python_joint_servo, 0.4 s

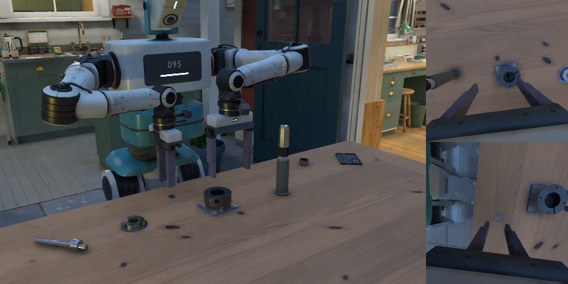R joints 83 33 -98 137 -102 87 15, 263 -100 60, 0 -1 -100, 100 0 0, 44. L joints 96 21 -98 105 -86 83 -96, 400 39 111, 0 0 -100, 0 -100 0, 110. Torso joints 312. Base. Camera 1305 -592 540, -81 51 -30, 54 84 -1
right.servo_j([1.450, 0.574, -1.704, 2.385, -1.784, 1.518, 0.254])
right.gripper.move(0.044)
left.servo_j([1.672, 0.364, -1.708, 1.830, -1.505, 1.448, -1.684])
left.gripper.move(0.110)
torso.move(0.312)
base.move(0.000, 0.000, 0.000)

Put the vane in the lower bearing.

right.servo_j([1.449, 0.538, -1.694, 2.366, -1.777, 1.518, 0.270])
left.servo_j([1.672, 0.365, -1.708, 1.830, -1.505, 1.448, -1.693])
